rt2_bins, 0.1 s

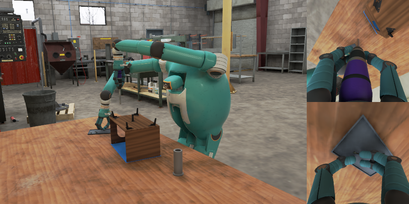R 464 -369 772, 11 -6 -99, 92 38 8, 7, tips 0 -13 129, 12 11 130, -12 11 131. L 407 -203 1091, 1 -4 -100, 77 64 -1, 21, tips 0 19 144, 12 -19 146, -12 -17 146. Base. Camera 1099 1338 1319, -51 -84 -20, -85 52 -3

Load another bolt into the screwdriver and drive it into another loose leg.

0 128 128 126 128 128 128 241 128 128 128 128 128 128 128 128 128 128 128 128 128 128 128 243 128 128 128 128 128 128 128 128 128 128 128 128
